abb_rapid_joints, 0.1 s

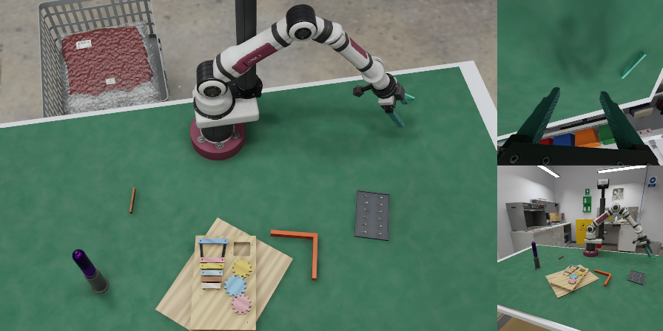R joints -84 44 95 -6 11 20, 59 558 87, 6 52 -85, -90 39 17, 68. Camera 978 -49 1504, -50 7 -87, 16 99 -1
MoveAbsJ [-84.1,43.7,95.3,-6.3,11.4,20.1], vmax, fine, tool0;
g_MoveTo 67.5;

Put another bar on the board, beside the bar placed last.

MoveAbsJ [-88.9,46.9,89.7,-3.4,13.8,17.1], vmax, fine, tool0;
